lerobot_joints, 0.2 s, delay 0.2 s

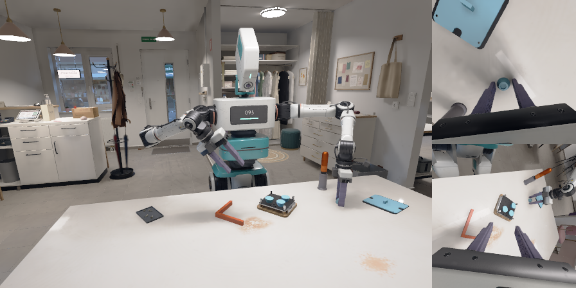R joints 59 60 -47 112 109 -80 77, 418 -154 222, 1 64 -77, 50 66 56, 62. L joints 98 61 -123 101 -91 63 -80, 435 351 12, 0 0 -100, 87 -49 0, 48. Torso joints 332. Base. Camera 1289 -387 535, -96 17 -24, 18 98 -2
{"right_j1.pos": 59.3, "right_j2.pos": 60.1, "right_j3.pos": -47.3, "right_j4.pos": 111.6, "right_j5.pos": 108.9, "right_j6.pos": -80.3, "right_j7.pos": 76.7, "right_grip.pos": 49, "left_j1.pos": 97.5, "left_j2.pos": 61.0, "left_j3.pos": -123.4, "left_j4.pos": 100.8, "left_j5.pos": -91.4, "left_j6.pos": 62.9, "left_j7.pos": -80.4, "left_grip.pos": 37, "t1.pos": 331.8, "forward.pos": 0.0, "left.pos": 0.0, "turn_left.pos": 0.0}

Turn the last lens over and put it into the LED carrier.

{"right_j1.pos": 59.4, "right_j2.pos": 60.1, "right_j3.pos": -47.2, "right_j4.pos": 111.3, "right_j5.pos": 109.2, "right_j6.pos": -80.7, "right_j7.pos": 76.8, "right_grip.pos": 49, "left_j1.pos": 97.3, "left_j2.pos": 61.0, "left_j3.pos": -123.5, "left_j4.pos": 100.8, "left_j5.pos": -91.6, "left_j6.pos": 62.6, "left_j7.pos": -80.3, "left_grip.pos": 50, "t1.pos": 331.4, "forward.pos": -0.1, "left.pos": 0.0, "turn_left.pos": 0.0}
